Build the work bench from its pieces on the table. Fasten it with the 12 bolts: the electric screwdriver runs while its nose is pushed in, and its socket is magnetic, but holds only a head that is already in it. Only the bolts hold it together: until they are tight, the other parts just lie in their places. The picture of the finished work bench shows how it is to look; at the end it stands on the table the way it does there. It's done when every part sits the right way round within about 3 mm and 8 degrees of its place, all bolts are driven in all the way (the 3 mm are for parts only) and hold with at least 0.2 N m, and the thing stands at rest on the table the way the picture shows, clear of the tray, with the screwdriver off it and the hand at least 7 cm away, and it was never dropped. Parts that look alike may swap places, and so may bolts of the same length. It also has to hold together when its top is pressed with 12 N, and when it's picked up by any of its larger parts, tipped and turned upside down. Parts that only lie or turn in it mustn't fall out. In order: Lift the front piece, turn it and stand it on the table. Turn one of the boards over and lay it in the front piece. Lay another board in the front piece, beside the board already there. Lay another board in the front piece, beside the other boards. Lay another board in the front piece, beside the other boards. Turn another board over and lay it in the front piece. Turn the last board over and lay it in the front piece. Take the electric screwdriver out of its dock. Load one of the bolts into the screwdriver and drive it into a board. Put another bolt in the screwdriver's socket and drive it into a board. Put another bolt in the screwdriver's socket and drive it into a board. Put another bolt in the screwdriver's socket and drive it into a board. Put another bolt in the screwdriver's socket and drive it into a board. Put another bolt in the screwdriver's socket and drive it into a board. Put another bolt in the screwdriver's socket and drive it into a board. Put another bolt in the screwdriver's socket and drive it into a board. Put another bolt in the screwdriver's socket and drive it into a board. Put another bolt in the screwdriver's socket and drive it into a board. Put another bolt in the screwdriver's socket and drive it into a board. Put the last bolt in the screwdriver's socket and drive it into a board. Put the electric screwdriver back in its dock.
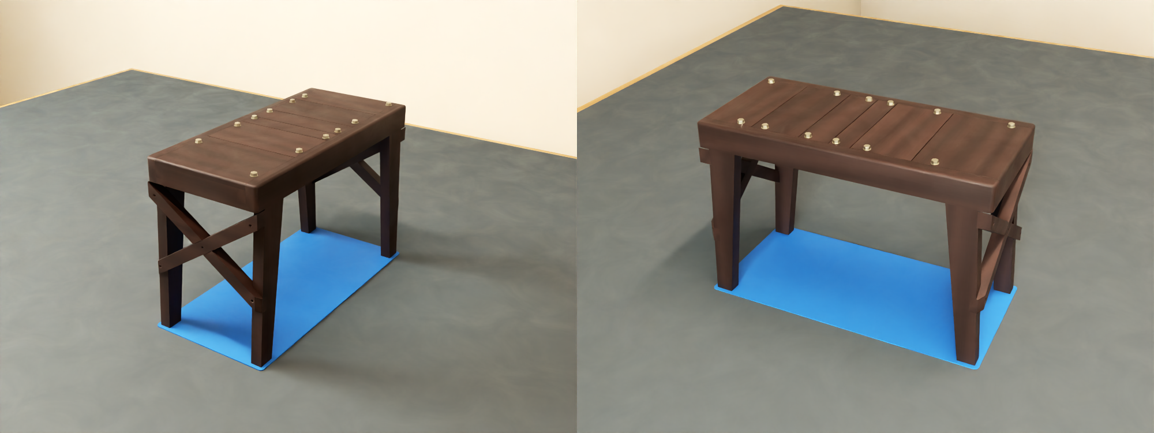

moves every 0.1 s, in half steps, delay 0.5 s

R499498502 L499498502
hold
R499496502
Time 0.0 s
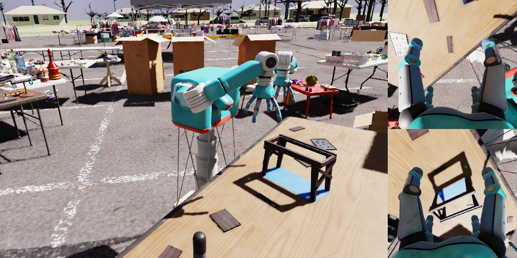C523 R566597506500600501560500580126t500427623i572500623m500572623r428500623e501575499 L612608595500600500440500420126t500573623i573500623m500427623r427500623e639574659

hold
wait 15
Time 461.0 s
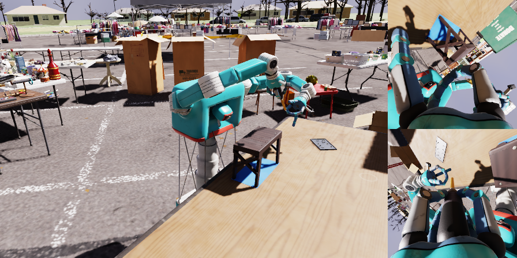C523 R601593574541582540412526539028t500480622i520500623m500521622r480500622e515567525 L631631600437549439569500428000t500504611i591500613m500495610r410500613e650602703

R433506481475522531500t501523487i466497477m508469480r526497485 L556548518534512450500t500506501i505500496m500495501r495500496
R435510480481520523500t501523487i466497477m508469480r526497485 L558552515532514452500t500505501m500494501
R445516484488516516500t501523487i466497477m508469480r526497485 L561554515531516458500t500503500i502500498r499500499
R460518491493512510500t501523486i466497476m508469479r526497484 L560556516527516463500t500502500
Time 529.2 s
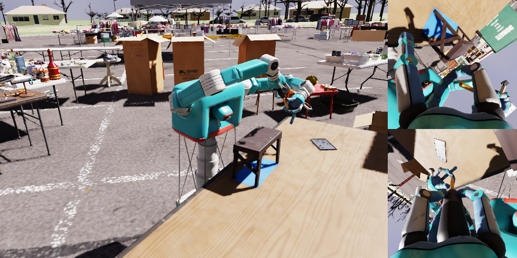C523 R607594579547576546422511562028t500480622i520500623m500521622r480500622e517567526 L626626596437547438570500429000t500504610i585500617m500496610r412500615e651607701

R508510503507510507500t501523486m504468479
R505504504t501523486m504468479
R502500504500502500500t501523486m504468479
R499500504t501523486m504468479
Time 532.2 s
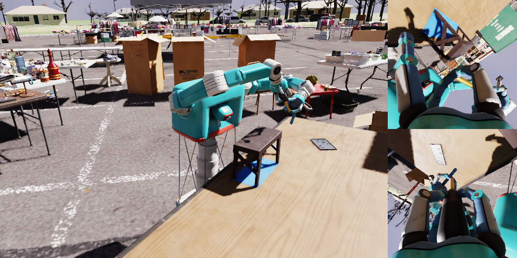C523 R610599580546576546434495575028t500480622i520500623m500521622r480500622e520568528 L626626596437547438570500429000t500504610i585500617m500496610r412500615e651607701

R498496503488480489500m504468479
R498498503480468480500t501523486m504468479
R496496505476462475500m504468479
R496496505474460474500m504468479
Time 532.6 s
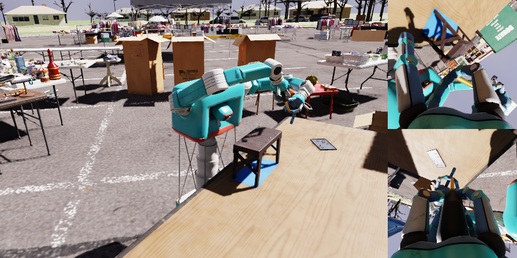C523 R611599580546576546450480584028t500479622i520500623m500521622r480500622e520567528 L626626596437547438570500429000t500504610i585500617m500496610r412500615e651607701

R498498503473460473500m504468479e501506496
R498498503476466478500t501523487m504468479
R498496503485478487500t501523487m504468479
R498498503495492496500t501523487m504468479
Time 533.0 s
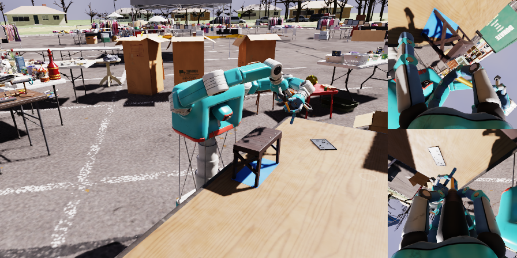C523 R610599580546576546432497573028t500480622i520500623m500521622r480500622e520569527 L626626596437547438570500429000t500504610i585500617m500496610r412500615e651607701

R499498502506508505500t501523487m504468479
R499498502512518511500t501523487i467500478m504468479
R499496502513522512500m504468479
R500496503512518511500m504468479
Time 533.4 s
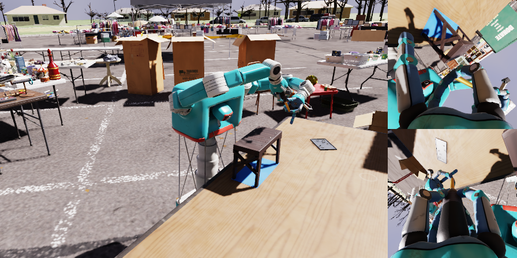C523 R610599581547576545418519554028t500480622i520500623m500521622r480500622e520570527 L626626596437547438570500429000t500504610i585500617m500496610r412500615e651607701

Rm504468479
Rm504468479
Rm504468479
Rm504468479
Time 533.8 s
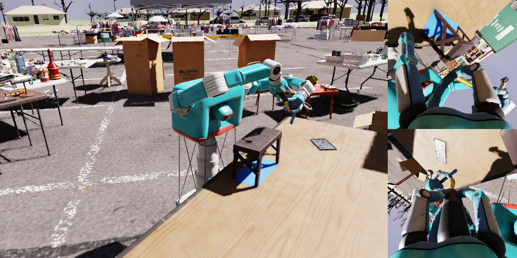C523 R610599580547576545423510563028t500480622i520500623m500521622r480500622e520569527 L626627596437547438570500429000t500504610i585500617m500496610r412500615e651607701

Rt501523487m504468479
Rt501523487m504468479 Lm500502499
Rt501523487m504468479 Lt500499500i501500499r498500498
Rt501523487m504468479 Li502500498r497500498
Rt501523487m504468479 Li503500498
Rt501523487m504468479 Li503500498r496500497
Rt501523487m504468479 Li503500498m500501499
Rt501523487m504468479
Rt501523487m504468479 L496496502
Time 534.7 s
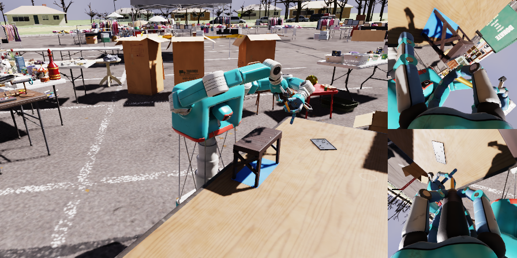C523 R610599580547576546425507566028t500480622i520500623m500521622r480500622e520569527 L626627596437547438570500429000t500504610i585500617m500496610r412500615e651607701

Rt501523487m504468479 L498496503i501500499r499500499
Rt501523487m504468480 L501500506
Rt501523486m504468479 L505506506r499500499
Rt501523486m504468479 L511516508
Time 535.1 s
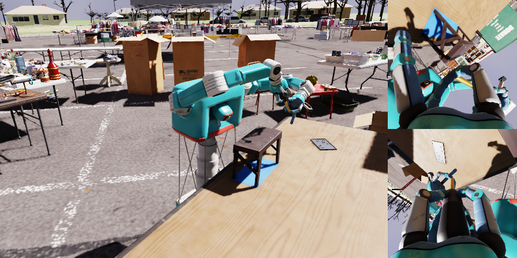C523 R610599580547576546425507566028t500480622i520500623m500521622r480500622e520569527 L626627596437547438570500429000t500503611i589500614m500496610r409500613e651607701

Rt501523487m504468479 L515520511i501500500
Rt501523487m504468479 L512520511
Rt501523487m504468479 L507510507m500502499
Rt501523487m504468479 L502502504i501500499
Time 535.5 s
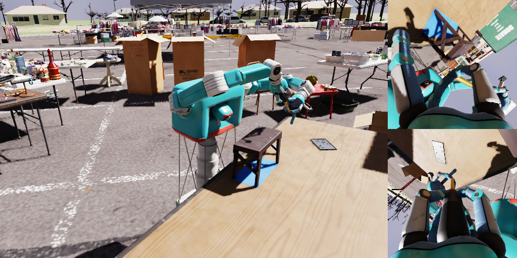C523 R610600581546576546425506566028t500480622i520500623m500521622r480500622e520569527 L626627596437547438570500429000t500503611i589500614m500495610r410500614e651607701

R497496500t501523487m504468479 L497496500i502500498
Rt501523487m504468479
Rt501523487m504468479
R499494502t501523487m504468479
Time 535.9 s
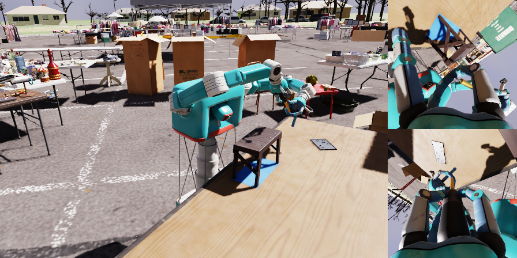C523 R610600581547576546425506566028t500480622i520500623m500521622r480500622e520569527 L629632598437547438570500429000t500504611i591500613m500495611r410500614e651609703

Rt501523487m504468479
Rt501523487m504468479
Rt501523487m504468479r529500482
Rt501523487m504468479
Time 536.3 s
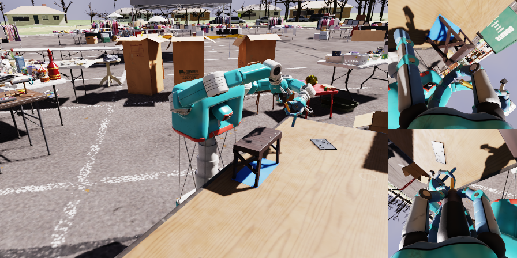C523 R610600580547576546425506566028t500480622i520500623m500521622r480500622e520569527 L629632598437547438570500429000t500504611i590500614m500495611r410500614e651609703

Rt501523487m504468479
Rt501523487m504468479
Rt501523487m504468479
Rt501523487m504468479
Rt501523487m504468479
Rt501523487m504468479
Rt501523487m504468479
Rt501523487m504468479
Rt501523487m504468479
Rt501523487m504468479
Rt501523487m504468479
Rt501523487m504468479
Rt501523487m504468479
Rt501523487m504468479
Rt501523487m504468479
Rt501523487m504468479
Rt501523487m504468479
Rt501523487m504468479
